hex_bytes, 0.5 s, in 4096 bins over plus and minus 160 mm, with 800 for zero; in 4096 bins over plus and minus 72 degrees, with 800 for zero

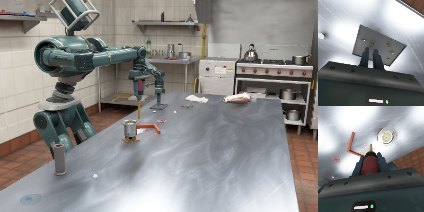R -99 321 1603, 0 100 -1, -62 -1 -78, 35. L 6 519 2221, 0 100 -1, 15 1 99, 13. Base. Camera 553, 0 24 97, 100 -1 0

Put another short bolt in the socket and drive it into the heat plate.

800800800800800800FFF81A7F183C7FF8038CBE78800800800
